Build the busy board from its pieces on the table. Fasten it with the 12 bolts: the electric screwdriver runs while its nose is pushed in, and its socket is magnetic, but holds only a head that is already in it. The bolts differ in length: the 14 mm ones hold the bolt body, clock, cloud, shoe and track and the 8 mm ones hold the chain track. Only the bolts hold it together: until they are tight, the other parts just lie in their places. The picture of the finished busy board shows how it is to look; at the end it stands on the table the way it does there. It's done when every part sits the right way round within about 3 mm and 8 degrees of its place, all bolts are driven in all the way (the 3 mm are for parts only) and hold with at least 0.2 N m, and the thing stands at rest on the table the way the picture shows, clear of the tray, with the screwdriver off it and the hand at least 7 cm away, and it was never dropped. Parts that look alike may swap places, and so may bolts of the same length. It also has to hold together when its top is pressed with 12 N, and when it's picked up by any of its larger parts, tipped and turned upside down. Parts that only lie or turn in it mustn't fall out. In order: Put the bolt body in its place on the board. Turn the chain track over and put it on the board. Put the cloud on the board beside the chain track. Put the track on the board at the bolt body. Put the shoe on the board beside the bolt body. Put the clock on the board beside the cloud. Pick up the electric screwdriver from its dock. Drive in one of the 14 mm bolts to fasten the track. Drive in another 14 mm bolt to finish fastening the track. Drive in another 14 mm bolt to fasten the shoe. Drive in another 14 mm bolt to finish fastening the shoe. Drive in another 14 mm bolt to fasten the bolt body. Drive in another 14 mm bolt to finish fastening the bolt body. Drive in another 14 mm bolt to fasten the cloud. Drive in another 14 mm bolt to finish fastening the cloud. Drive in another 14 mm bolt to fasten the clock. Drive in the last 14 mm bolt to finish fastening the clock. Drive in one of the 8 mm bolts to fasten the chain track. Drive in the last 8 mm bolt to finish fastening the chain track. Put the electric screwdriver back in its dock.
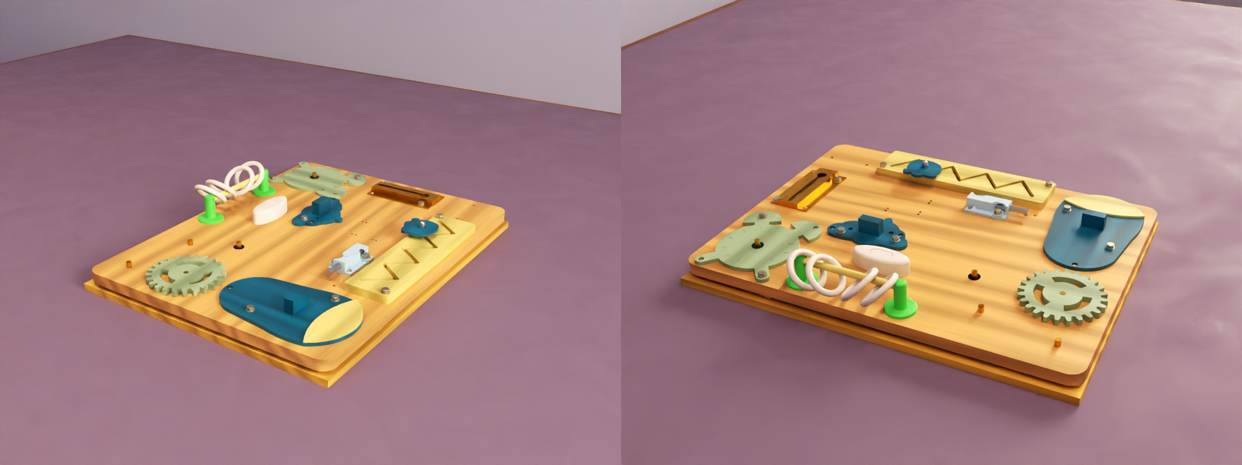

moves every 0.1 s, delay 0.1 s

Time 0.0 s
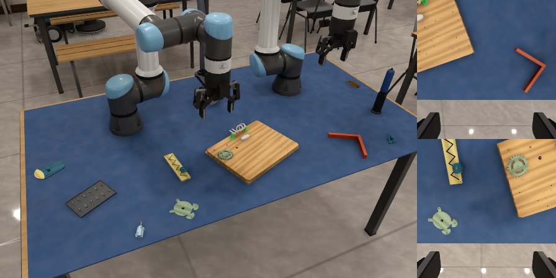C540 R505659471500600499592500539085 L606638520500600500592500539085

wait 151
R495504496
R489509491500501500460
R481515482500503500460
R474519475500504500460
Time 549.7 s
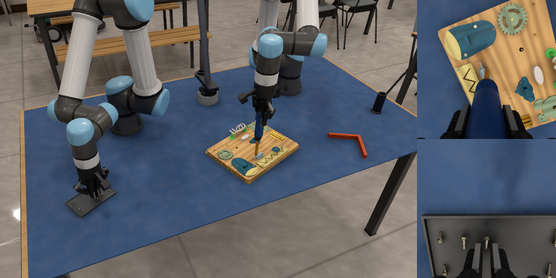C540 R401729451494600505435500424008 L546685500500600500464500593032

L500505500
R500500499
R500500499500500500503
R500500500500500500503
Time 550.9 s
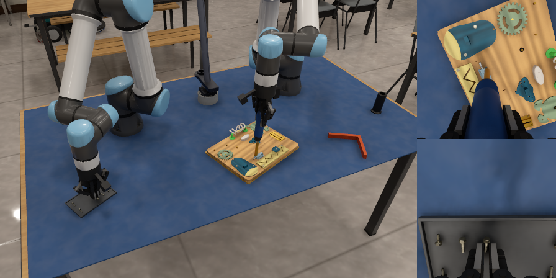C540 R401730451494600505435500424005 L546685500500600500464500593032

hold
hold
L500505501
hold
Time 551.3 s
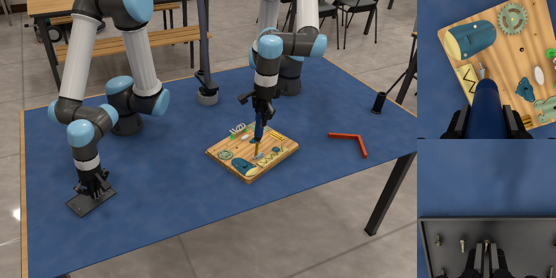C540 R401730451494600505435500424005 L546685500500600500464500593032

L500505500
hold
hold
R500500500500500500495 L500505501
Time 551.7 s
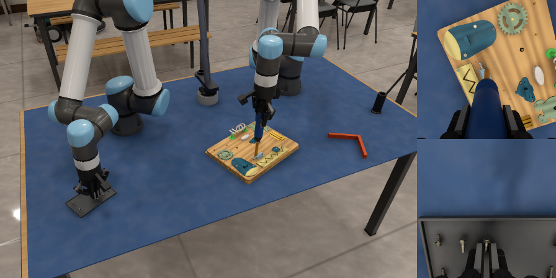C540 R401730451494600505435500424005 L546686500500600500464499593032

hold
L500506500
hold
hold
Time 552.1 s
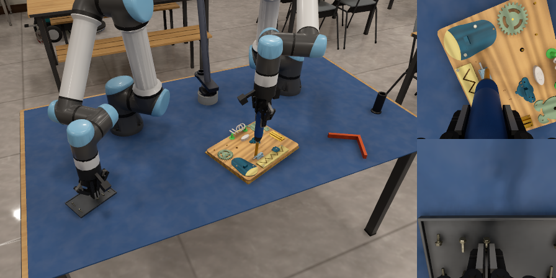C540 R401730451494600505435500424002 L546686500500600500464500593032

hold
hold
hold
hold
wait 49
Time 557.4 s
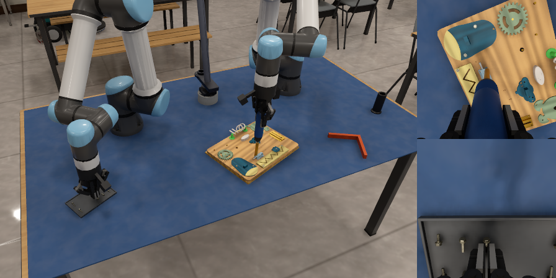C540 R401730451494600505435500424002 L546686500500600500464499593032

hold
hold
hold
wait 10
R500498500 L500504501
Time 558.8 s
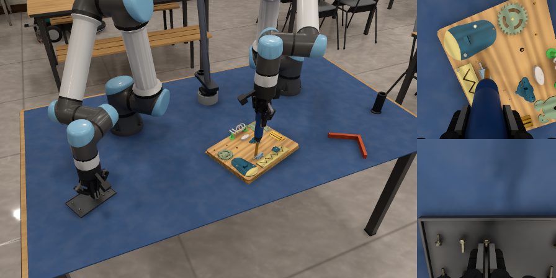C540 R401730451494600505435500424002 L546686500500600500464499593032

R500492500 L500497501
R503485502500499499500 L500488500500501500500
R512482507501496495500 L499476501500504500500
R520483513501493490500 L496465501500508500500
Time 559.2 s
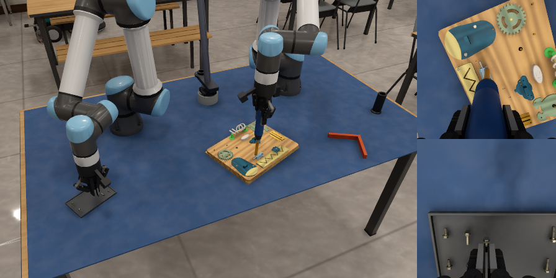C540 R402725452496600504436500423002 L546682500500600500465499594032

R524487516501490487500 L490469501500513500500
R526491518501489485500 L485478500501517500500
R527494517501489484500 L481484501500518500500
R528496517501489484500 L478485501500518500500
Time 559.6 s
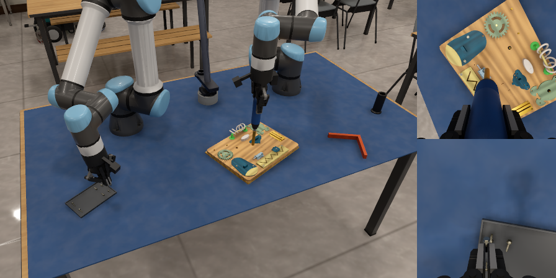C540 R413720459514599506449512415002 L541670501500600500486500599032

R528496516501488484500 L476487501500519500500
R527496515501488485500 L478490502500518500500
R527497516501488484500 L476491502500518500500
R527498516501489484500 L477492502500518501500
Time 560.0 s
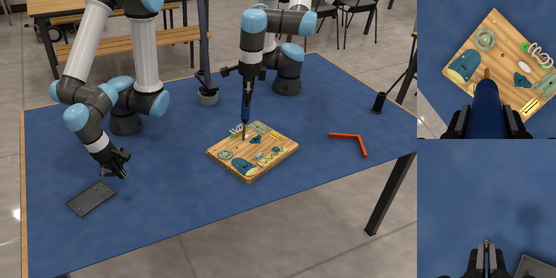C540 R425719465533594510469521407002 L531665502500600500514500599032

R528499516502489484500 L477494504500519501500
R528499515501488485500 L475495504500519500500
R529499516501488484500 L475496504500519500500
R528498517501488484500 L476496504500518500500
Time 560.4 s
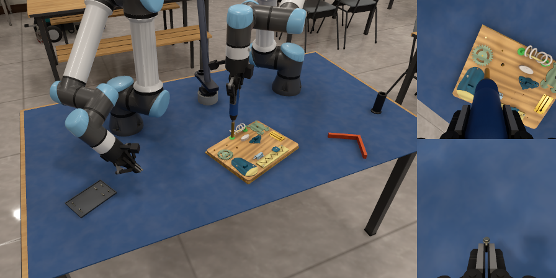C540 R437718472551584518491526404002 L520663504500600500542500591032

R527498516501489484500 L476495503500518500500
R526498515501489484500 L475495502500519500500
R526498516501488484500 L477496501500519501500
R526498516501488485500 L477497502500518501500
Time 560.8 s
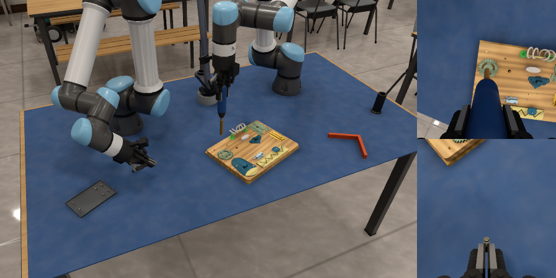C540 R449717478565571529514526405002 L510662505500600500566500575032

R526498517501489485500 L475496503500518500500
R526498518502489484500 L474496504500518500500
R524498519502489484500 L475497503500518500500
R522498520501488484500 L476498503500518501500
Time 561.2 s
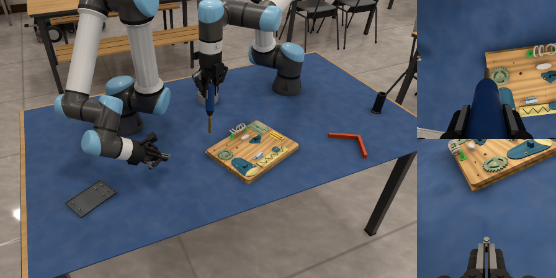C540 R460716486572555542536522409002 L499660507500600500584500554032

R522498521501488485500 L476500503500519500500
R522498521501489485500 L477500502500518500500
R522499522501489484500 L477502502500516500500
R521500523501489485500 L479505502500513501500
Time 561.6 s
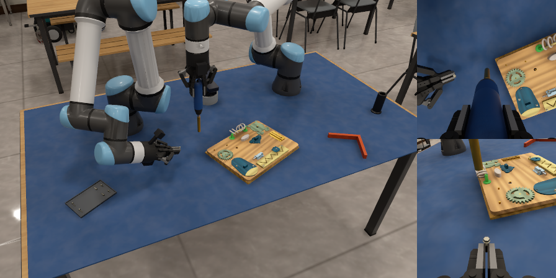C540 R470715495574538555555512417002 L489661508500600500596500529032

R520499521501490487500 L488509501500508501500
R518499520501491489500 L495511500
R513499515501494492500 L499508500
R508500511 L499504501500500500500
